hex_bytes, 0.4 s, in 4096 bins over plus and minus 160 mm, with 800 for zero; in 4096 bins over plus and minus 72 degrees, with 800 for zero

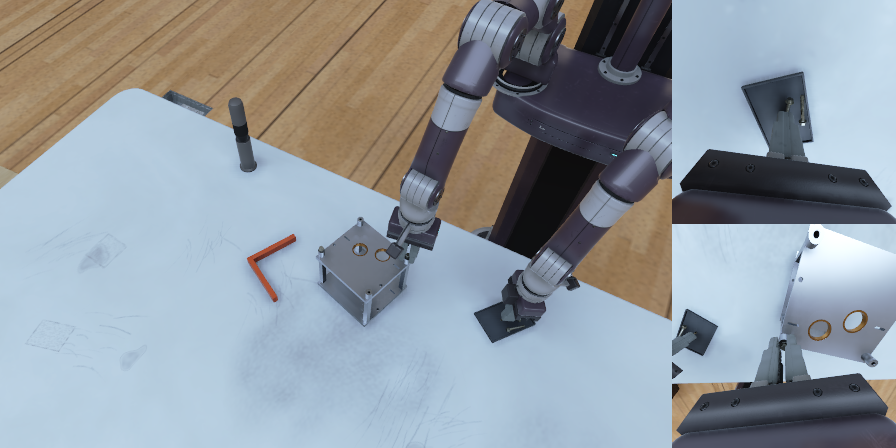R 149 946 595, 0 100 1, -94 -1 35, 11. L 382 1076 515, -11 99 1, -3 1 -100, 0. Base. Camera 1863, 0 81 58, 100 0 0

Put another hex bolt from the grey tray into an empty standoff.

800800800800800800FFF8028017F3802803800DF4800800800
